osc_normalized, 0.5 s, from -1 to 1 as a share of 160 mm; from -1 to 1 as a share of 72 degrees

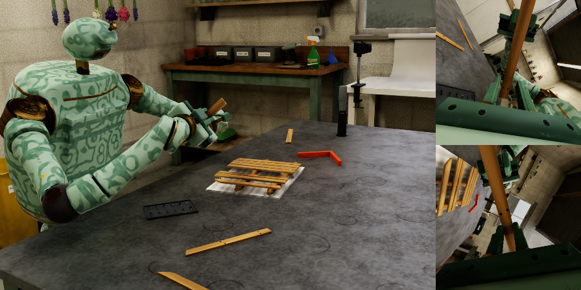R 554 -9 1038, 0 100 0, -64 0 76, 21. L 463 29 963, -1 -100 0, -64 1 77, 33. Base. Camera 1126 -1182 1314, -40 88 -26, 91 41 -4

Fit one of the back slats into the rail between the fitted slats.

[0.000, 0.000, 0.000, 0.000, 0.000, 0.000, 0.71, 0.013, -0.111, 0.002, -0.006, 0.001, -0.010, 0.46, 0.000, 0.000, 0.000]
